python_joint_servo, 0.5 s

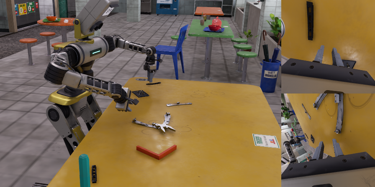R joints 97 59 -120 114 -45 35 14, 380 -107 108, -1 76 -65, 10 -65 -76, 30. L joints 105 117 -115 116 -101 83 45, 225 509 60, 0 0 -100, 69 -72 0, 27. Torso joints 355. Base. Camera 1097 -1511 747, -40 85 -34, 90 43 1
right.servo_j([1.698, 1.038, -2.096, 1.993, -0.789, 0.606, 0.240])
right.gripper.move(0.030)
left.servo_j([1.840, 2.036, -2.015, 2.020, -1.764, 1.444, 0.786])
left.gripper.move(0.027)
torso.move(0.355)
base.move(0.000, 0.000, 0.000)

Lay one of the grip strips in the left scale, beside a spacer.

right.servo_j([1.709, 1.040, -2.096, 1.998, -0.790, 0.612, 0.248])
left.servo_j([1.814, 2.138, -1.983, 1.869, -1.760, 1.416, 0.611])
torso.move(0.352)
